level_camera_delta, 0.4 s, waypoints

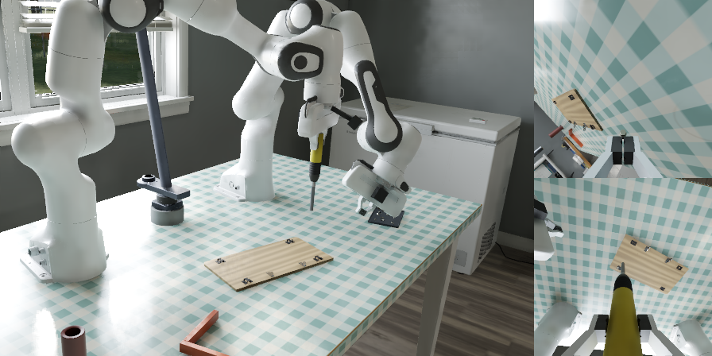R 146 327 1296, 0 100 0, -44 0 -90, 30. L 311 561 1437, -49 83 -27, 85 53 8, 2. Camera 635, 2 31 95, 100 -5 0

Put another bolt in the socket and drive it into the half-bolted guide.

R500499500500500500470 L470493472517463529498
